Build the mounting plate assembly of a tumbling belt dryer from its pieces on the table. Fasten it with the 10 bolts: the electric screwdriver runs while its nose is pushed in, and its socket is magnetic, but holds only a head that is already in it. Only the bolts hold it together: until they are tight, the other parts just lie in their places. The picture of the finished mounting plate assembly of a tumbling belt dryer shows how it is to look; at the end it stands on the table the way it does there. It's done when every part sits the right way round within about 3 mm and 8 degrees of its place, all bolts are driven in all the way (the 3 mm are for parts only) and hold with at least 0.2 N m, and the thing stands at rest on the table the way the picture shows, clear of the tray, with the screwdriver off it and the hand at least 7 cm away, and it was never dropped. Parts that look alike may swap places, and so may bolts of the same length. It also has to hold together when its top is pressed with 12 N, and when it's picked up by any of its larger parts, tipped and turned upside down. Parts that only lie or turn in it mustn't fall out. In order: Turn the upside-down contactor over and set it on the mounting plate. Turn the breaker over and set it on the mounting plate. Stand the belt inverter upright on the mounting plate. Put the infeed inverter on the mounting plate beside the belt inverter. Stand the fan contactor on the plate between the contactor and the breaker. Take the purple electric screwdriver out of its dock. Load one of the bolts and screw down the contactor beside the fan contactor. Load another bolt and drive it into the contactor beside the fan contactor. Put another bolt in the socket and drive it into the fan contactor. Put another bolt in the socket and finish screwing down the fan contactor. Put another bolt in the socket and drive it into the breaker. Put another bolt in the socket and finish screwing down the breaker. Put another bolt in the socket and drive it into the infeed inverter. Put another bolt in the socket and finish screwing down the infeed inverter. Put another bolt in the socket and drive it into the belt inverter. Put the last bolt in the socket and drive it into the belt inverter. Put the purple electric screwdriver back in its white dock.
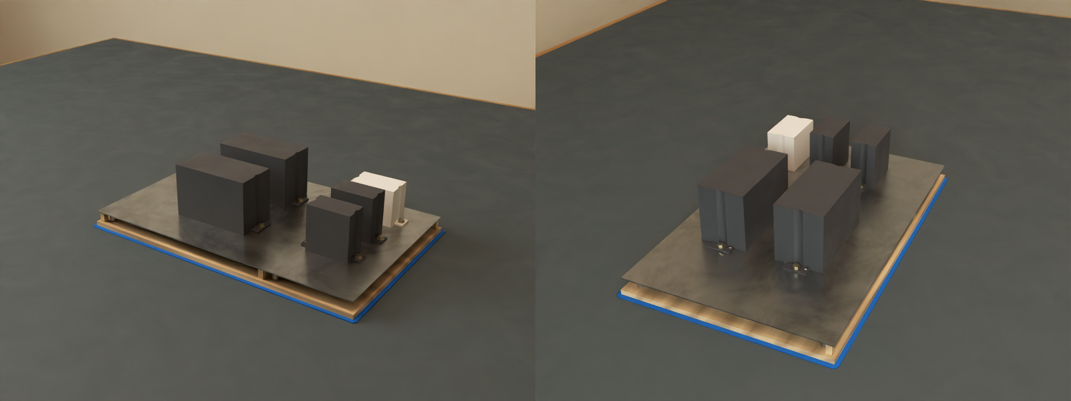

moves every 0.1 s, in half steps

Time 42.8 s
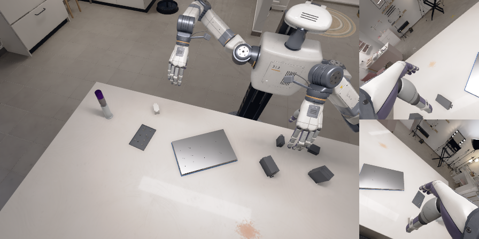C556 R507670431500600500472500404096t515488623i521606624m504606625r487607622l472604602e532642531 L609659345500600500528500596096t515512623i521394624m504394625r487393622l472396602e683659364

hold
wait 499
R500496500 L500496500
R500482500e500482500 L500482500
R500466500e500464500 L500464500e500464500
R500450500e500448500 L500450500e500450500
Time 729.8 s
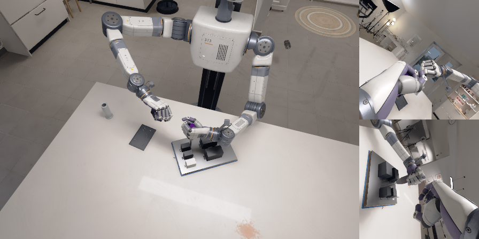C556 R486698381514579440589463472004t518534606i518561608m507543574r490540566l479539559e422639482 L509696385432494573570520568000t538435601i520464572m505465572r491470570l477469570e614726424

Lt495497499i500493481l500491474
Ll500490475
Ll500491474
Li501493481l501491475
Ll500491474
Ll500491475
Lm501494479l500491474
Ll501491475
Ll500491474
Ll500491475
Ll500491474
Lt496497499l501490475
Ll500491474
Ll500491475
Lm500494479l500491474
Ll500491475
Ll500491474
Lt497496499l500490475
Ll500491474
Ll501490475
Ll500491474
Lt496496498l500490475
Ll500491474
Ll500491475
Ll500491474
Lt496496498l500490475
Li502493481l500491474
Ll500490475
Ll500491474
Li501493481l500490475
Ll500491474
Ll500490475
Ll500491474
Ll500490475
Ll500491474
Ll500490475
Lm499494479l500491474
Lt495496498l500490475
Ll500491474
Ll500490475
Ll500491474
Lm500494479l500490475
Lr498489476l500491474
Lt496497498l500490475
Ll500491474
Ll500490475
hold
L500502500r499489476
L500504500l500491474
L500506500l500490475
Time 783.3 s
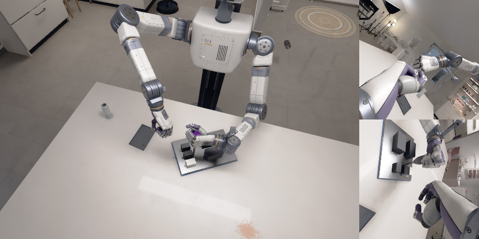C556 R482700365460586469587524456003t518534606i518561608m507543575r490540566l479539559e447617455 L513693374431494572570521568000t538435601i520464572m505466572r491470570l478470570e613723417

L494500498
L496502500
hold
L500502500
L500502500l499490475
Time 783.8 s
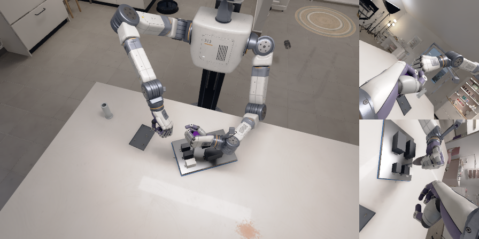C556 R482700365460586469587524456003t518534606i518561608m507543575r490540566l479539559e447617455 L513694373431494572570521568000t538435601i520464572m505466572r491470570l478470570e612723417

L500504500
L500504500
L500502500
L500502502t496495498
L500504502
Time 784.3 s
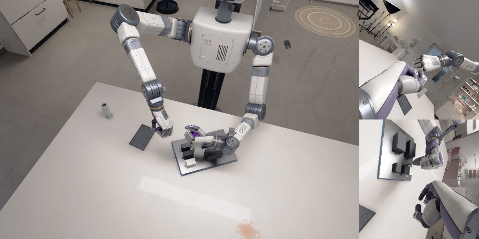C556 R482700365460586469587524456003t518534606i518561608m507543575r490540566l479539559e447617455 L512695373431494572570521568000t538435601i520464572m505466572r491470570l478470570e612723418

L500504502
L502502502
L500502504
L496502502
hold
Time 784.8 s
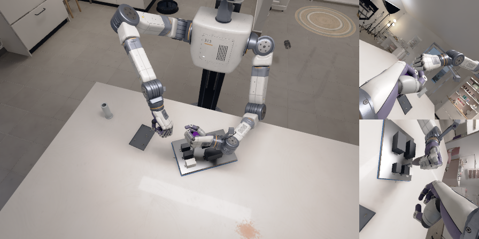C556 R482700365460586469587524456003t518534606i518561608m507543575r490540566l479539559e447617455 L512696374431495572570521568000t538435602i520464572m505466572r491470570l478470570e612723418

L496500496
L500500494l500489475
L504500494i500492483r498488476
L506500500
L504500504
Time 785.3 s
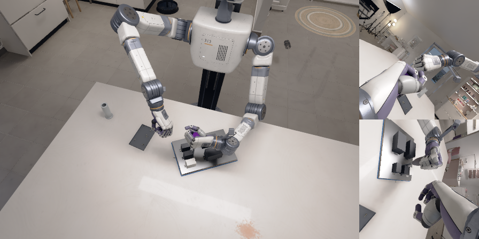C556 R482700365460586469587524456003t518534606i518561608m507543575r490540566l479539559e446617455 L513696373431494572570520568000t538435602i519464572m505466572r491470570l478470570e612723418

hold
L500500504
L498500502i501493483
L496500500
L496500498
L498500496
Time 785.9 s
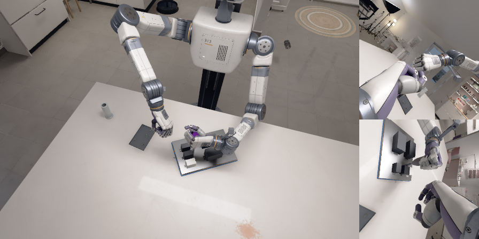C556 R482700365460586469587524456003t518534606i518561608m507543575r490540566l479539559e447617455 L512696374431495572570521568000t538435602i519464572m505466572r491470570l478470570e612723418

L500500498r499488476
L502500500
Lm501493481
hold
Li501493483
Lm500493481l499490475
hold
hold
hold
hold
hold
hold
Lt496495497i502493483
hold
hold
Lr498488476
Lm499493481
hold
Lt496495498l500489475
hold
Li501492483
Lm500493481
hold
hold
hold
hold
hold
Lr499488476
hold
hold
hold
hold
hold
Ll499490475
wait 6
Lr498488476
hold
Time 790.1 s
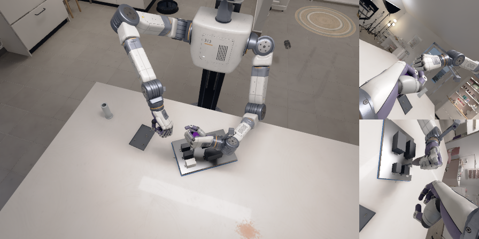C556 R482700365460586469587524456003t518534606i518561608m507543575r490540566l479539559e447617455 L512696373431495572570521568000t538435602i520464572m505466572r491470570l478470569e612723418

hold
hold
hold
hold
hold
Ll500489475
hold
hold
hold
Lr499488476
hold
hold
hold
hold
hold
Lt496495497
hold
hold
hold
Lt497495497
Ll499490475
hold
Lr498488476
hold
Lt496495498
hold
hold
Li501492483
hold
hold
hold
hold
hold
Lr499488476l500489475
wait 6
L500502500t496495498
L500504500
L500506500
hold
L500506500
Lr498488476
Ll499490475
hold
hold
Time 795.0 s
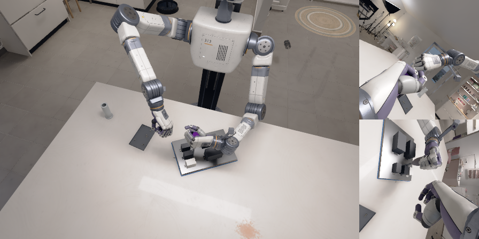C556 R482700365460586469587524456003t518534606i518561608m507543575r490540566l479539559e447617455 L512696374431495572570521568000t538435602i520464572m505466572r491470570l478470569e612723418

Le492506508
L502506498
R498502500500502500500 L500508498
R498506504500508498500e496502502 L500508498
R496512508498518496500e494500506
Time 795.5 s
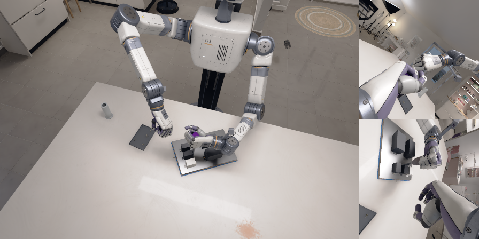C556 R482700366460587470585523453003t518534606i518561608m507543575r490540566l479539559e446617455 L512696374431495572570521568000t538435602i520464572m505466572r491470570l478470569e611724419

R492520514496528494500e494498508 Lm500493482
R490528520496538492500e496498508 Lt497495497
R490536526494546490500e490506508 L500508498
R488540528494552488500e476526508
R488540528492556488500e462552508
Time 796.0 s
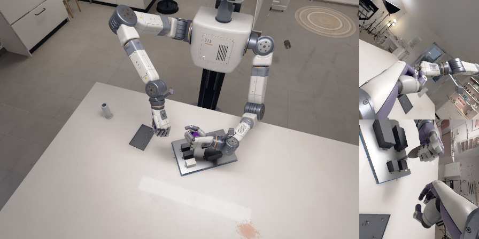C556 R479708372458589482563514424003t518534606i518561608m507543575r490540566l479539559e443619457 L512697374431495572570521568000t538435602i520465572m506466572r491470570l478470569e611724419

R486540526492556488500e456572509
R484538526492556488500e458580509 L500508498r499488476
R484538526492556488500e462582508 Ll500489475
R484538526492556490500 Lt496495497
R484542530492556490500
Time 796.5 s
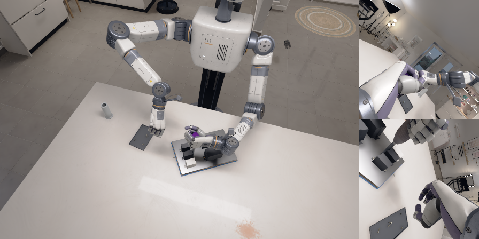C556 R475718380461592496520504402003t518534606i518561608m507543575r490540566l479539559e434637459 L512697374431495572570521568000t538435601i520464572m506466572r491470570l478470570e611723419

R484540530492554490500
R484540530494554488500 L502508500
R482540528494554488500 L500508500
R482540528492554490500 L500508498
R482542530492554490500e502530492 Lr498488476
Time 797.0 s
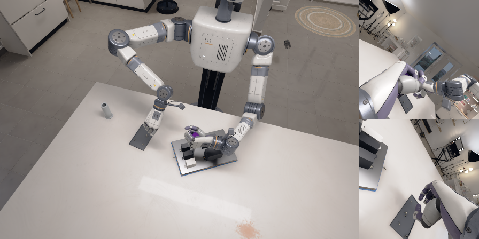C556 R471729388471596506473497404003t518534606i518561608m507543575r490540566l479539559e432647458 L512697374431495572570521568000t538435601i520464572m506466572r491470570l478470570e611723419

R482542530494556488500
R482540530494556488500 Lt496495498
R482538528494554490500 L500508498l499490475
R484540530494554490500e502530496
R484540530494552490500 Le500502504
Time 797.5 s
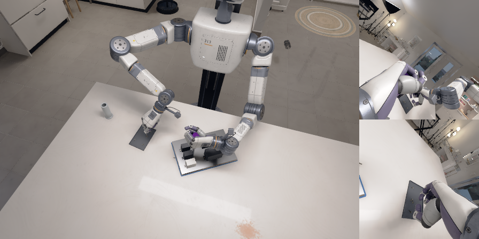C556 R467739397485598510431497428003t518534606i518561608m507543575r490540566l479539559e433655457 L512697374431495572570521568000t538435601i520464572m506466572r491470570l478470569e611725419

R484540526494550490500e500530502
R486536522494544490500 Le498492506
R488540522496534492500e498532504
R494530512498522496500 Le502514500
R496516504498512498500 L502506498
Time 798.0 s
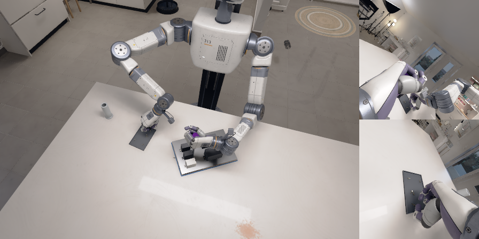C556 R464747401495599509412500452003t518534606i518561608m507543575r490540566l479539559e432662457 L512697374431495572570521568000t538435601i520464571m506466572r491471570l478471569e611725418

R500512502 L502508498
hold
hold
hold
Lm499493481
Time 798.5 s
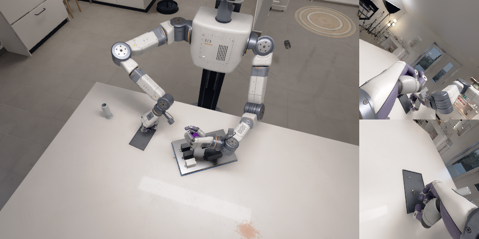C556 R464748402495599509412500453003t518534606i518561608m507543575r490540566l479539559e433662457 L512697374431495572570521568000t538435602i520464572m506466572r491471570l478471569e611724419

R500500500 Li501492484
hold
hold
hold
Lr499488476l500489475
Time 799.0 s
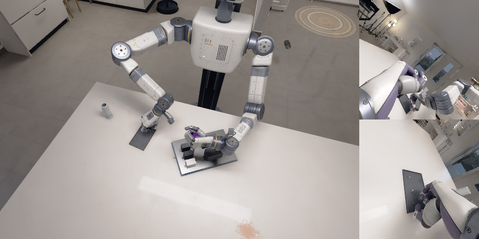C556 R464748402495599509412500453003t518534606i518561608m507543575r490540566l479539559e433662457 L512697374431495572570521569000t538435602i520464572m505466572r491470570l478471569e611724419

L500508500
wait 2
L500508498
L500510498
hold
Lm500493482
Ll499489475
hold
Lr498488476
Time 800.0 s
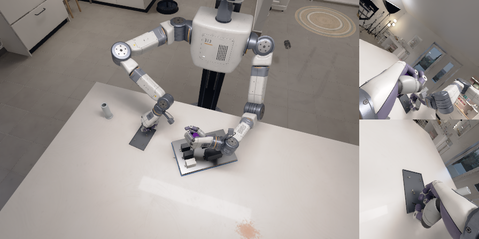C556 R464748402495599509412500453003t518534606i518561608m507543575r490540566l479539559e433662457 L512698374431495572570521568000t538435602i520464572m505466572r491470570l478470569e611724419

Li501493483e478512516
hold
L500508498
hold
hold
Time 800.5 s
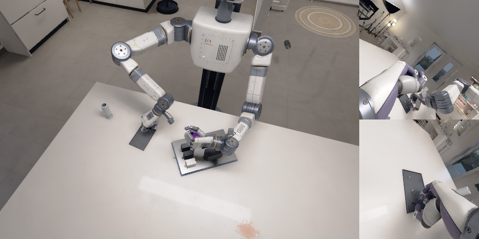C556 R464748402495599509412500453003t518534606i518561608m507543575r490540566l479539559e433662457 L512698374431495572570521568000t538435602i520464572m505466572r491471570l478470569e608725421

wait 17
Lr499488476
hold
hold
hold
hold
hold
hold
hold
hold
Lr498488476
hold
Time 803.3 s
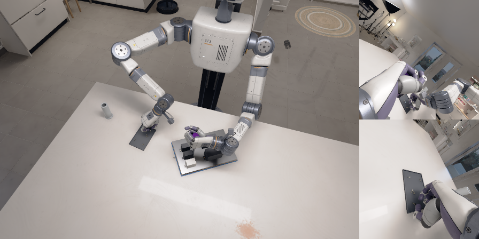C556 R464748402495599509412500453003t518534606i518561608m507543575r490540566l479539559e433662457 L512698374431495572570521568000t538435602i520464571m505466572r491471570l478471569e608725421

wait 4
Ll498490475
hold
Rt500498500i500501500 Lm500493481
R500508498 L500506498
R500516498 L500504498l499489475e508498498
R500524500 L500500498t497494497e514494494
R500526500 L502498498l500489475e516494492
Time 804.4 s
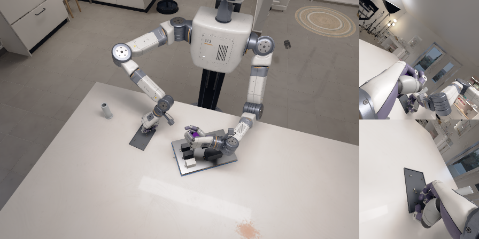C556 R464752402495599509412500453006t518532606i518562608m507543575r490540566l479539559e433664457 L512697374431495572570521568000t538435602i520464571m506466572r491471570l478471569e609724420

R500524498 L500494500
R498520498 L500488500
R498516500 L500478500
R500512500 L502464500
R500512502i499501500 L502452502
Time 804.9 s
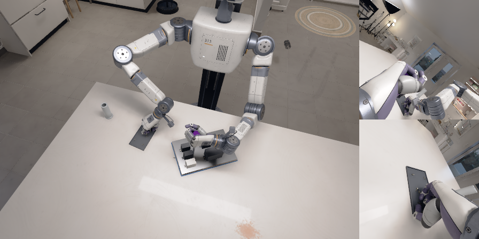C556 R464755401495600509412500453005t517533605i518562607m507543575r490540566l479539559e434666456 L513692374431494572570521568000t538435602i520464571m505466572r491471570l478471569e611723418

Rt500499502 L502440502
Ri499501501 L498434500i502493483r499488476
L490434502e504476474
Rt501498502 L470444502
Rt501498502 L446456499t496494497
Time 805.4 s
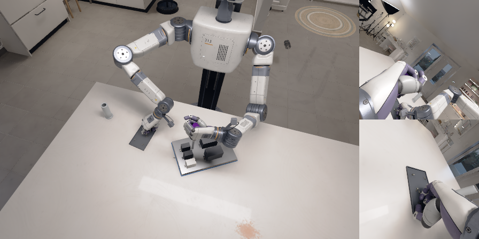C556 R464755401496600509412500453005t517533606i518562607m507543575r490540566l479539559e434666456 L510677374431494572570521568000t538435602i520465571m506466572r491471570l478471569e611719413

L424472499
L412480499
Rt501497503 L412484499
Ri499501502 L418486499i501493483m500493482
L436490499
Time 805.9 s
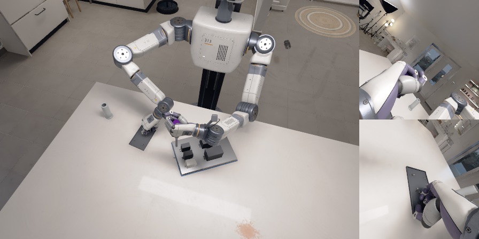C556 R464755401496600509412500453005t517532606i518561608m507543575r490540566l479539559e434666456 L489672375432494573571521568000t538435602i520465571m506466572r491471569l478471569e595713409

L458492499
Rt502497502i499502501 L478496498
hold
hold
Rt502497503i499503502 L500500500498500498500
hold
